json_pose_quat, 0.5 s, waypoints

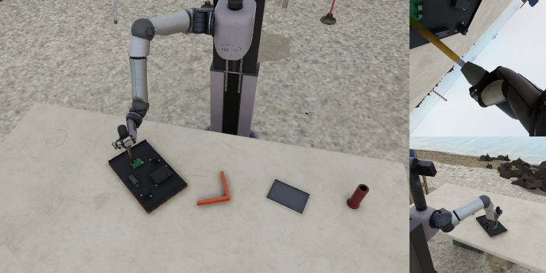R 633 -354 178, 75 -63 -20, 65 76 2, 0, tips 13 34 101, 17 38 104, 4 34 101, -11 39 102. Base. Camera 1311 155 1125, -64 -15 -76, -21 98 -1
{"arm": {"position": [0.633, -0.354, 0.178], "rotation": [0.596, 0.272, 0.726, -0.212], "gripper": 0.000, "thumb": [0.013, 0.034, 0.101], "index": [0.017, 0.038, 0.104], "middle": [0.004, 0.034, 0.101], "ring": [-0.011, 0.039, 0.102]}, "base": [0.000, 0.000, 0.000]}

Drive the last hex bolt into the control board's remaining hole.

{"arm": {"position": [0.633, -0.354, 0.179], "thumb": [0.016, 0.052, 0.094], "index": [0.014, 0.013, 0.087], "middle": [0.004, 0.030, 0.099]}}
